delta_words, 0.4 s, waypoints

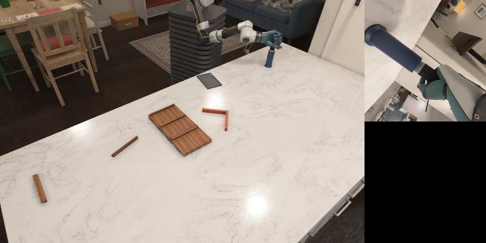R 588 671 1409, 72 8 -69, 69 7 72, 0, tips 35 60 105, 20 35 71, 6 35 71, -9 31 66, -24 35 55. Base. Camera 832, -1 67 74, 100 1 0

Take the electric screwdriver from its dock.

R left 1 up 6 away 2 tipaway 1t499503498i500510488m499508484r499510486l506509495 B500500500
